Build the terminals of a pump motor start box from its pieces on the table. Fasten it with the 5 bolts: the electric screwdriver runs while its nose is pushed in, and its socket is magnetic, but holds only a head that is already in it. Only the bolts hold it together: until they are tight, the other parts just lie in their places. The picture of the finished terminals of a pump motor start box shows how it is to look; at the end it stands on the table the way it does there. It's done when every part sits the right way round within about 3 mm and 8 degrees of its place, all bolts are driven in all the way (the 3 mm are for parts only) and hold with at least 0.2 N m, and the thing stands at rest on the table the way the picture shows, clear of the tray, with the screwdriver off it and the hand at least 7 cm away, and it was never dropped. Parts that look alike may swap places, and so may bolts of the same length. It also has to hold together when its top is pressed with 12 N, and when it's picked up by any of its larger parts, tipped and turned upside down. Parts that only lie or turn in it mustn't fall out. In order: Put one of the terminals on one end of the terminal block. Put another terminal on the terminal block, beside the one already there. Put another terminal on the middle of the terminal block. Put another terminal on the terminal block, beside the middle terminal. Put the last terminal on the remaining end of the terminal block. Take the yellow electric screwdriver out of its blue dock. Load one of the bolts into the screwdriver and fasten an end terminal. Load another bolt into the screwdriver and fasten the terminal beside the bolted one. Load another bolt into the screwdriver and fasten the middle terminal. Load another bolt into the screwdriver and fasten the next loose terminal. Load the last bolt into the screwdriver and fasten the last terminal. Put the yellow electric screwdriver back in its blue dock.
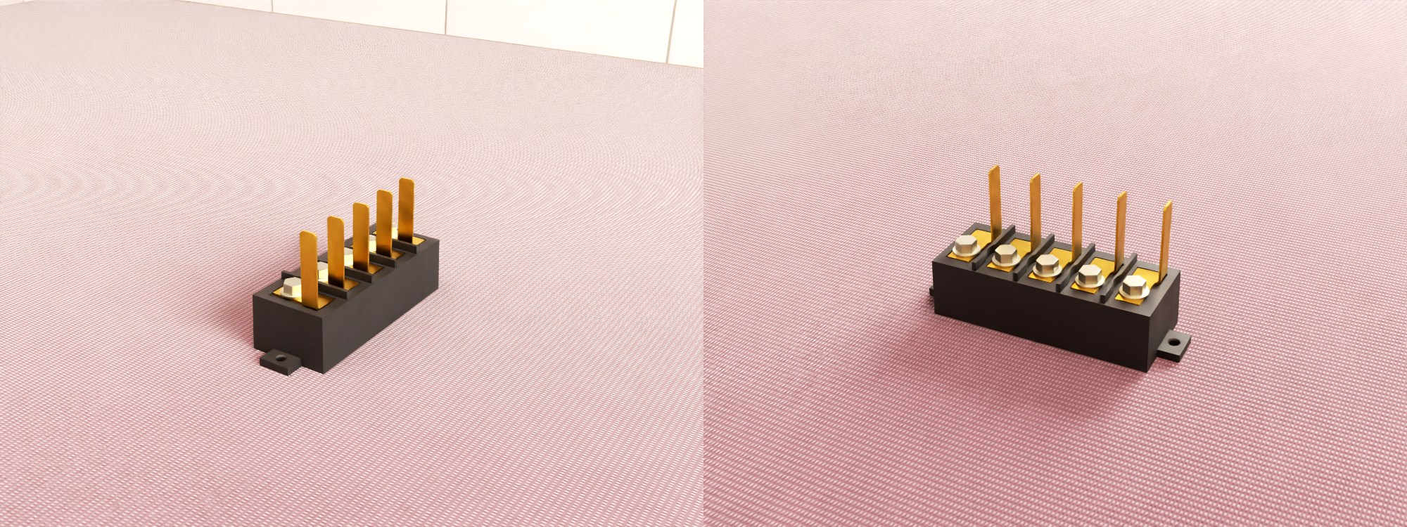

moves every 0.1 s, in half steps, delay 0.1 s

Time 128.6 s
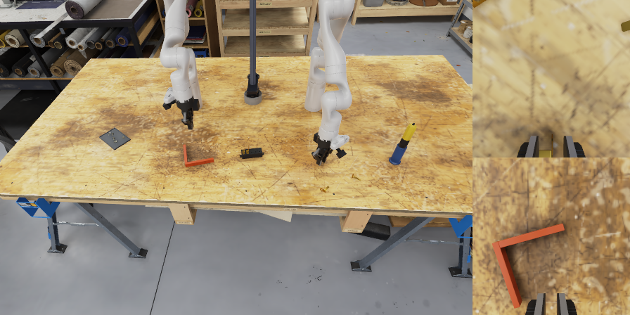C548 R436704489499600499509501600010e437573549 L578738459502600502417502444022e576592499

L498508500500500500478
hold
hold
hold
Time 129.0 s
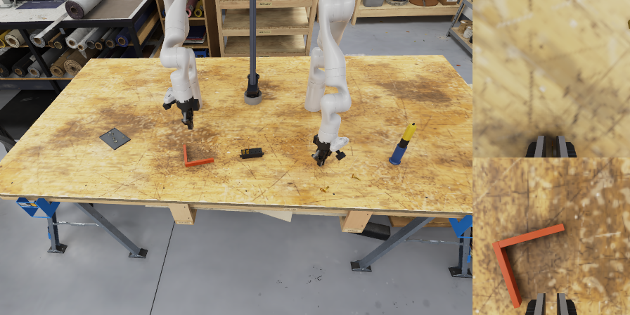C548 R436704489499600499509501600010e437573549 L578740459502600502417502444001e576593498

hold
hold
hold
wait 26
R508498497500504498500 L500496500
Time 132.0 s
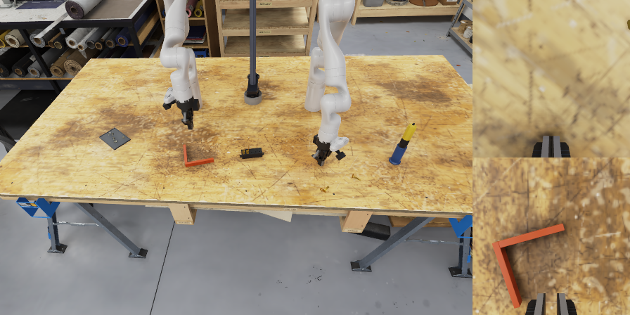C548 R436704489499600499509501600010e437573549 L578740459502600502417502444000e576593498

R522492496500512494500 L500490500
R545486490501526488508 L498478498
R571478484502540480500 L496466500500498500500
R595478480504552474500 L488458505500488504500
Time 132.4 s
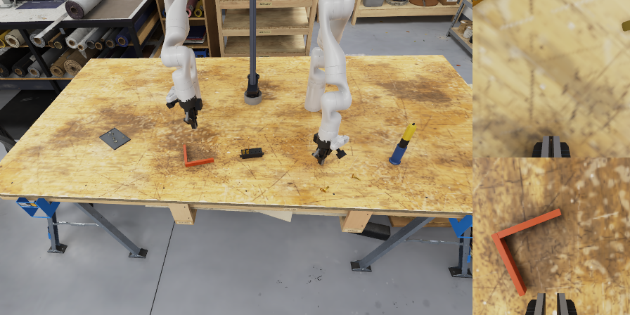C548 R445702488507600499527499596020e438573549 L578736459501600502418502443000e576591501

R607480481505558469500 L481458510501474508500
R613486481509558467500 L469462515505458514500
R611488479513560465500 L459466515508446519500
R611492479517560464500 L451472516510438521500
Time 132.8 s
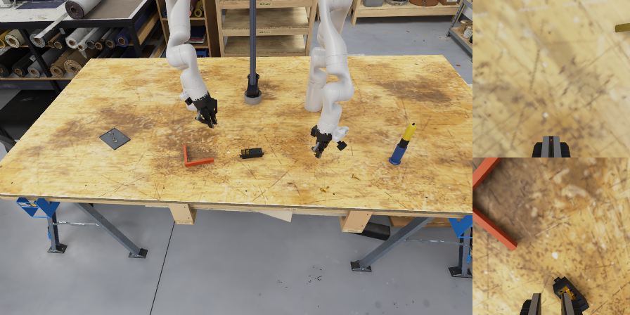C548 R468698483528596497562484577018e440574547 L572727461492600503436497423000e577586507

R611496479519558464500 L451474518512434523500
R611502479523556464500 L450478522516432523500
R611510479527554464500 L450480522518432523500
R609514479527552464500 L449480520522434522500
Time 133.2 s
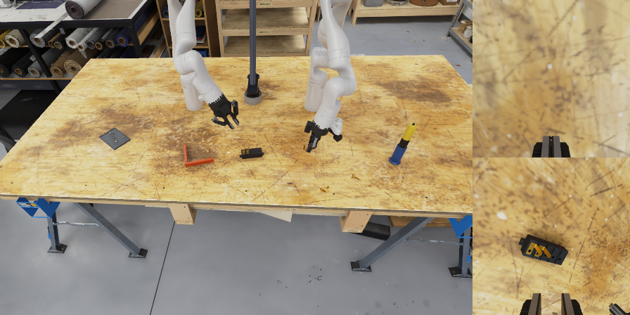C548 R491699479549587496580457542018e444577540 L561722465474597505480500402000e578584511

R603520481527548466500 L449480520524434522500
R581520485524538470500 L449480518526436522500
R557516487518526478500 L449484520530436522500
R531508491511516487500 L450486520532438523500
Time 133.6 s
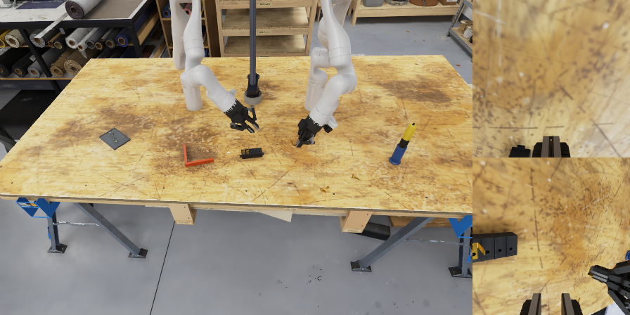C548 R508702476564577495577437510018e448582531 L551718469458590506526519405000e578583512

R514504497 L449490520534440523500
L449490520538442521500
L449490520540442521500
L449490520542444521500
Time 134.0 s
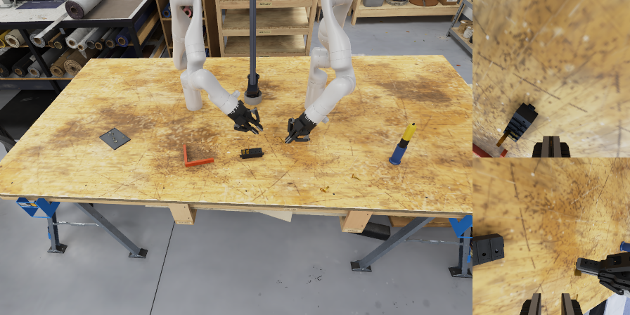C548 R510703476565575495576435507018e448583530 L539716473440580507560550437000e579584509

L449492520544446520500
L452496522544450518500
L456498522544454518500
L463498517537464515500
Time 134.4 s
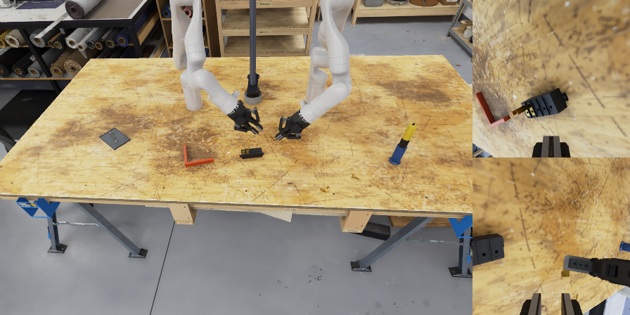C548 R510703476565575495576435507018e448583530 L530715477428569507567572480000e578587505

L475498510527476512500
L484500505515486507500
hold
hold
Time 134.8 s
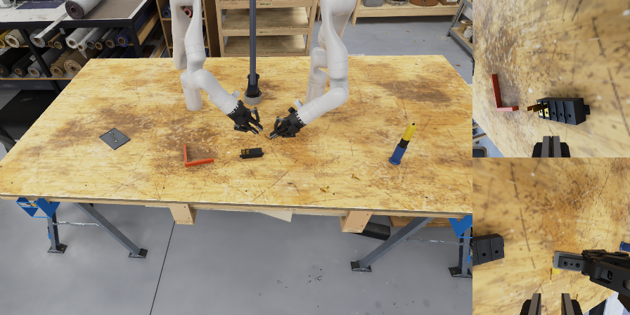C548 R510703476565575495576435507018e448583530 L527715478425565506565576493000e578589502

hold
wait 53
R502502500
R506508501
R512516501502502500500
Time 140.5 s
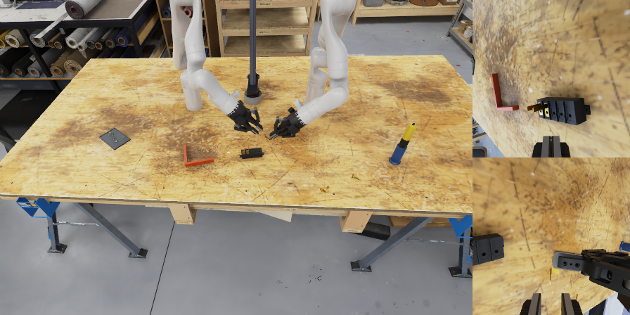C548 R510703475565575495576435507018e448583530 L527715478425565506565576493000e578589502

R518524501
R522524500
R522522500
R518520499
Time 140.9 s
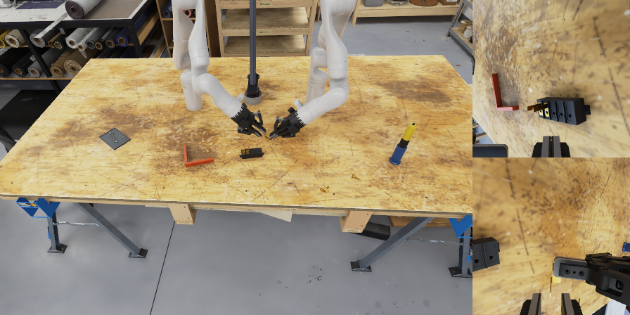C548 R515709476565576495576435506018e451586526 L527715478425565506565576493000e578589502

R514520499
R514514499
R510512499
R506506498500502500482
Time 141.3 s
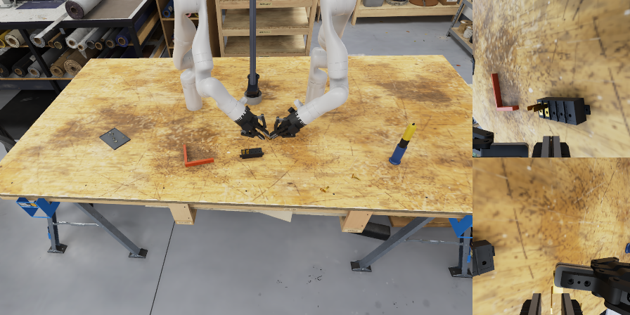C548 R517712475565575495576435506018e453588524 L527715478425565506565576493000e578589502

R502502500
hold
hold
hold
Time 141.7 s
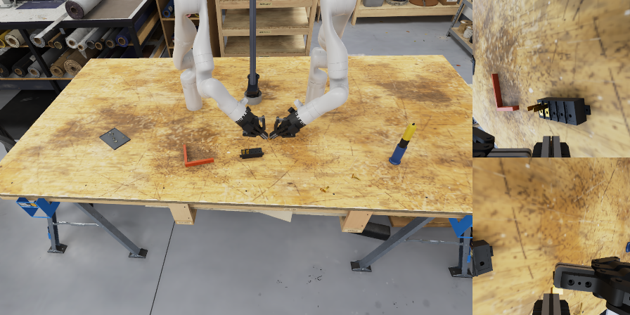C548 R517712475565575495576435505000e453588524 L527715478425565507565576493000e578589502

hold
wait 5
Re488500495
hold
hold
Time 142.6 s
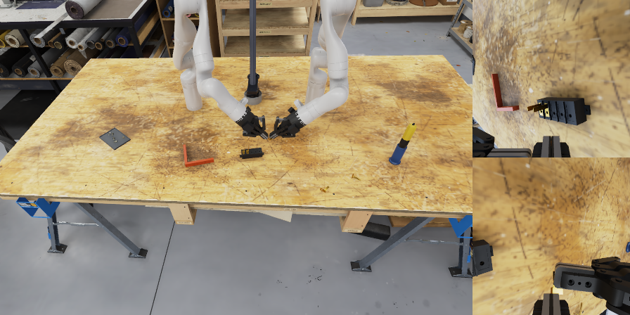C548 R517712475565575494576435505000e451588523 L527715478425565507565576492000e578589502

hold
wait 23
L500500500500500500514
L500500500500500500504
hold
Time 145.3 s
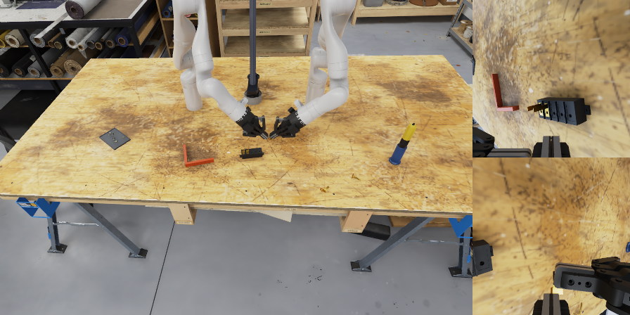C548 R517712475565575494576435505000e451588523 L527715478425566507565575493021e578589502

hold
hold
hold
hold
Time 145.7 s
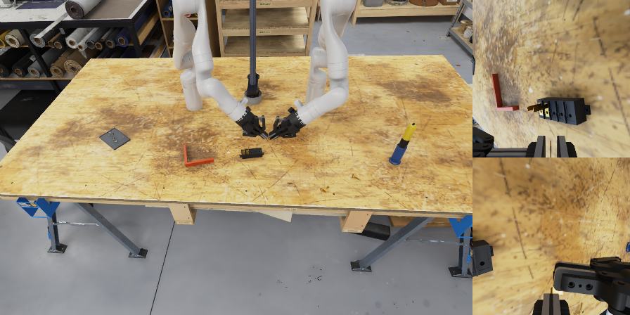C548 R517712475565575495576435505000e451588523 L527715478425565507565576492010e578589502

L504496500
L508492499
L518484497
R500500500500498500500 L526478496500500498500
R500500500494492502500 L541474487498502494500
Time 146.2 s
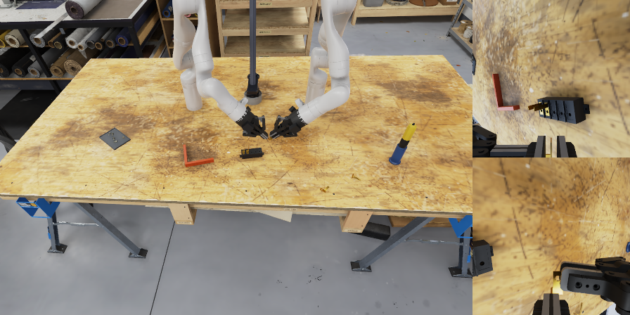C548 R517712475565575495576435505000e451588523 L530713478425566506565576493010e580587505

R498502500489486507500 L554476479495504488512
R496502502479472510500 L575482466492506481500
R492500505469460515500 L587492459492508475500
R490502505463450519500 L593502454490510473500
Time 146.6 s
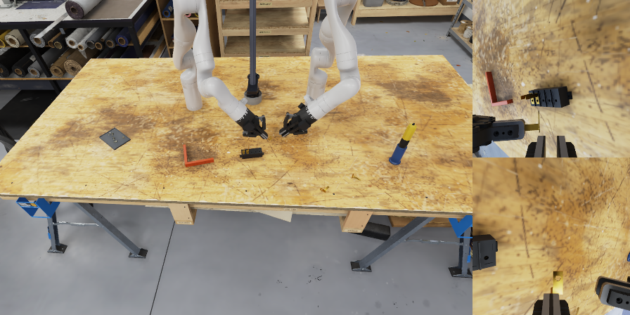C548 R517712475562578495577440524000e452587525 L542708473432573506572568487022e582583510

R492502505461444519500 L593510456490512471500
R490504503463442519500 L597514456491512469500
R490502503463442519500 L599516456491510469500
R490502505465440519500 L599522454491512469500
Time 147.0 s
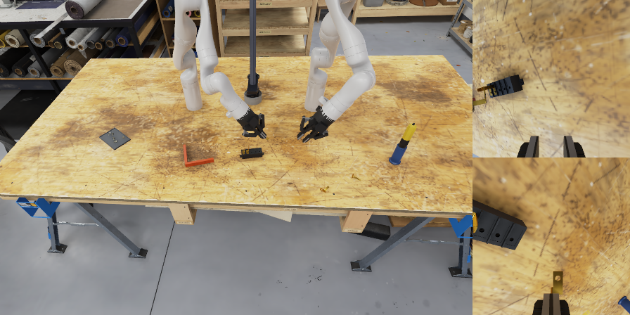C548 R515713476553585496564462567000e454586527 L562710464449586505583551477022e582584510

R491504507468440521500 L598526452491512469500
R490506503469440519500 L596528452493512468500
R492504503471438518500 L598528452493512468500
R490506505473436518500 L594532452493512468500
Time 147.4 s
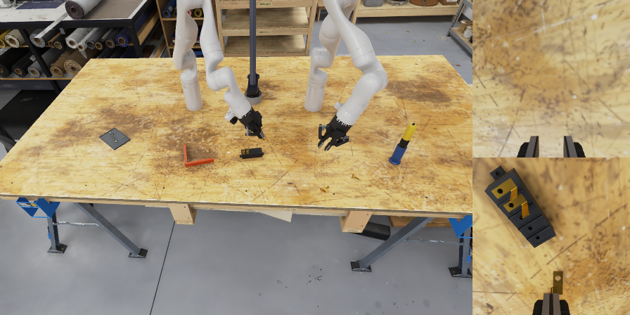C548 R513713477543590497531488594000e456586529 L582715454468595503590531468022e580588504

R490504505475434518500 L593536454493512468500
R490504503477434518500 L585538457496512470500
R490506505479434516500 L579540459496512472500
R490508505481434516500 L562534469496510478500
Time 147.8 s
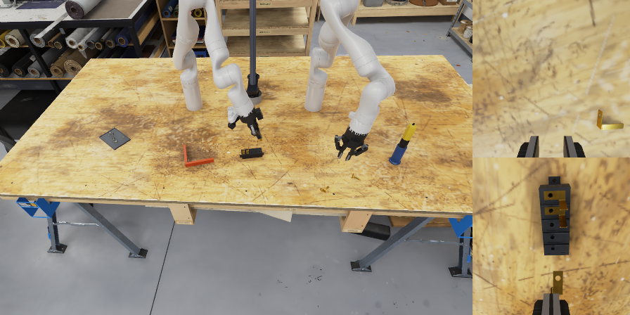C548 R511714478532595499484507598000e458586530 L601722445488599501591511460022e578594497

R490506505483434515500 L541524481499506486500
R492504505485432515500 L521512490499502492500
R490506505487432515500 L508506495
R492506505487432515500
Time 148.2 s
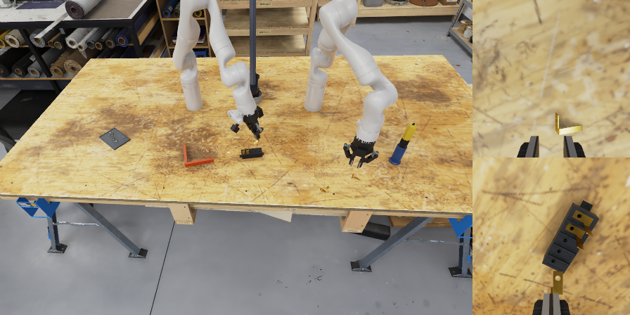C548 R509715479522598501438513577000e460588528 L608726441497600501590503456022e577597493

R490506503489430515500
R492506505493430515500
R488508505495432514500
R490506505497434512500
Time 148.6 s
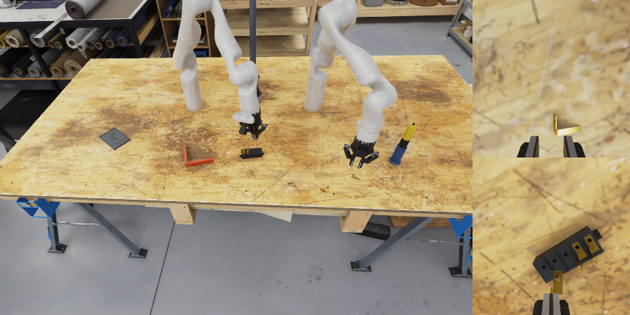C548 R507717480511599503407509537000e462590526 L608726441498600501590502456022e577597493

R492506503499438512500
R494506502501450510500
R494504502500466506500
R496500500500482502500
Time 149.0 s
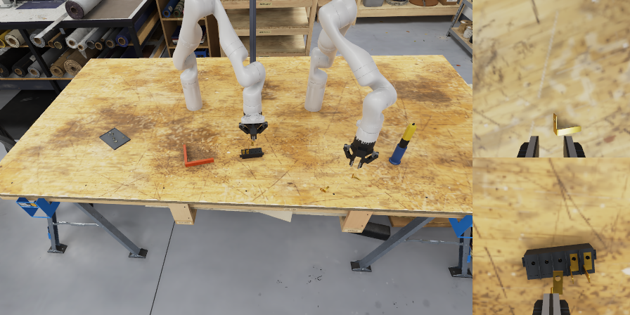C548 R506718480502600505400502496000e463592524 L608726441498600501590502456022e577597493

R498500500
hold
hold
hold
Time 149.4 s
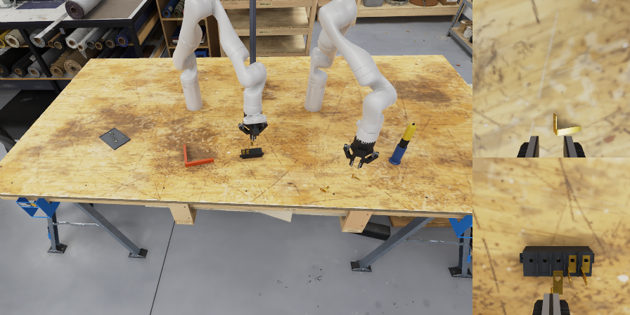C548 R505718480501600505400502492000e463592524 L608726441498600500590502456022e577597493

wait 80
R500502500496500500500
R500508502492500501500
R498514504490500501500
R498522502490500501500
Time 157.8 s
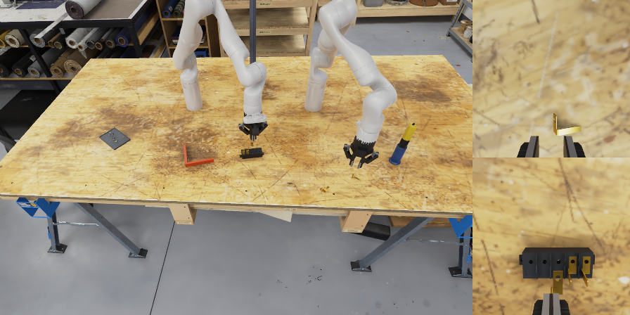C548 R505719481501600501400501492000e464591526 L608726441498600500590502456022e577597493

R498528500
R500534502498500500500
R498532500
R500526500
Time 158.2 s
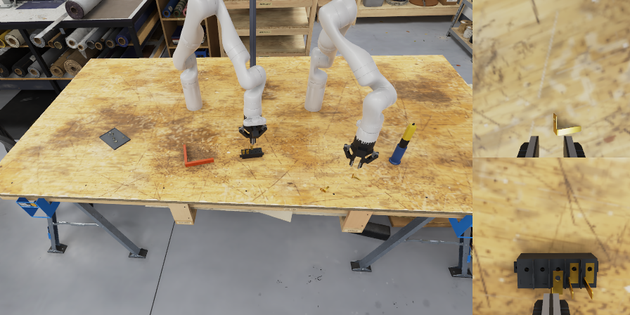C548 R505726481501600498400501492000e466593525 L608726441498600500590502456022e577597493

R500520500
R500514500
R500508498
hold
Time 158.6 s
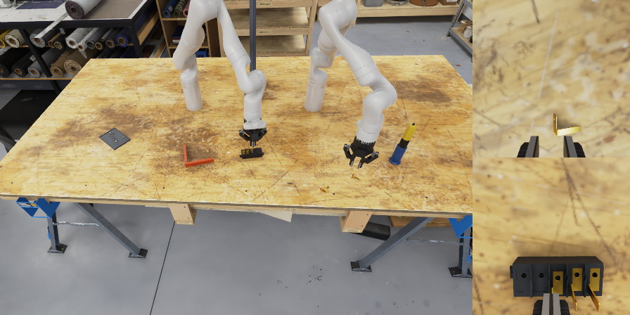C548 R505729481501600498400501492000e467595523 L608726441498600500590502456022e577597493

R500504498
R500502496
hold
R498498496498500498500
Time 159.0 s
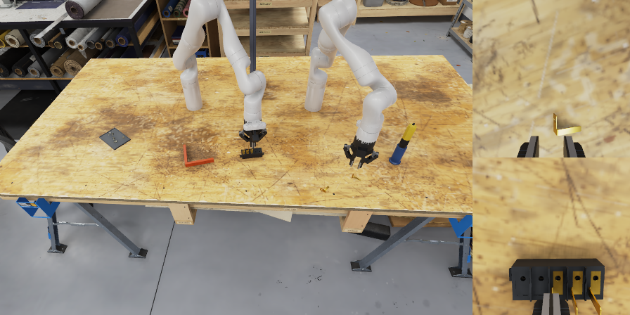C548 R505729480501600498400501492000e467595523 L608726441498600500590502456022e577597493

R498500500496500498500
R498500502494500499500
R500500502494500500500
R498500502494500500500
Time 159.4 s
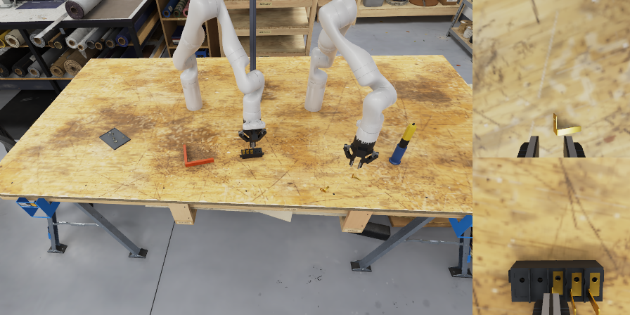C548 R505730480502600495400501492000e467594525 L608726441498600500590502456022e577597493

R500500500496500500514
R500502502498500500503
R500500500
hold
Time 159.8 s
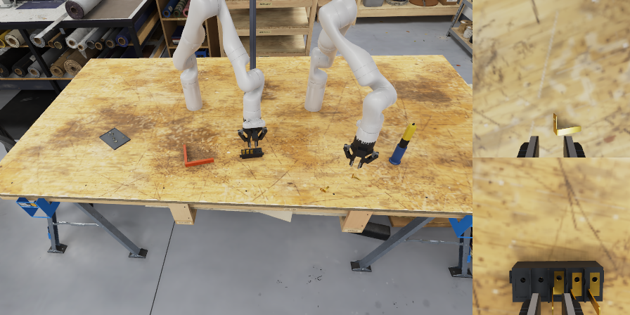C548 R505730481501600493400501492016e468593526 L608726441498600500590502456022e577597493

hold
hold
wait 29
R500500500500500500492
hold
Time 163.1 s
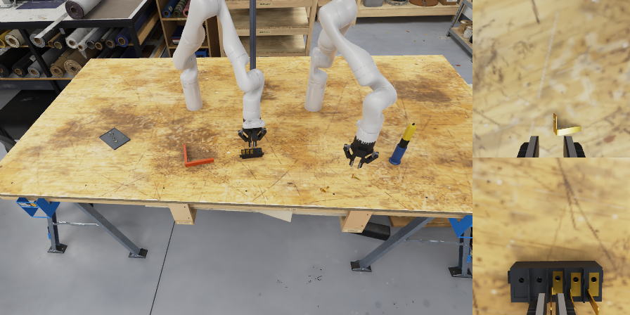C548 R505730480502600493400501492008e468593526 L608726441498600500590502456022e577597493

hold
hold
hold
R500498500
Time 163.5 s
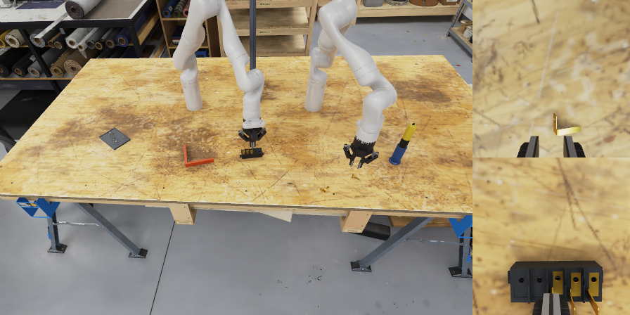C548 R505730480502600493400501492000e468593526 L608726441498600500590502456022e577597493

R500496500
R500492500
R500490500
R500492500
R500494500
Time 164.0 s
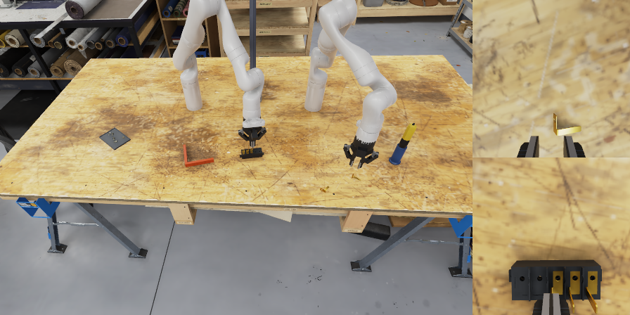C548 R505728480502600493400501492000e467592526 L608726441498600500590502456022e577597493

hold
hold
hold
hold
Re509500507
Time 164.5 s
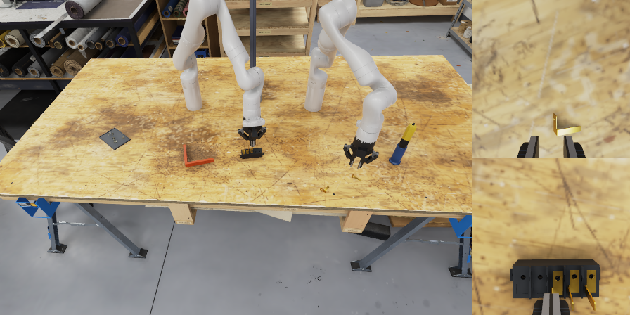C548 R505728480502600493400501492000e467592527 L608726441498600500590502456022e577597493

hold
hold
hold
hold
hold
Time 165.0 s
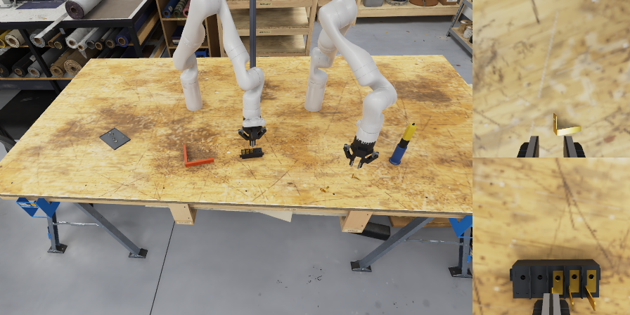C548 R505728480502600493400501492000e468592527 L608726441498600500590502456022e577597493

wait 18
R502500500502500500500
R502504502508500501500
R502506502512500501500
R500510502512500501500
R500508500
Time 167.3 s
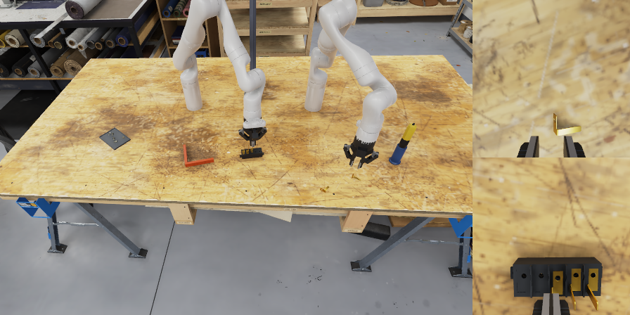C548 R505729481501600499400501492000e468595524 L608726441498600500590502456022e577597493

R500508500
R500506500
R500504498
R498504496
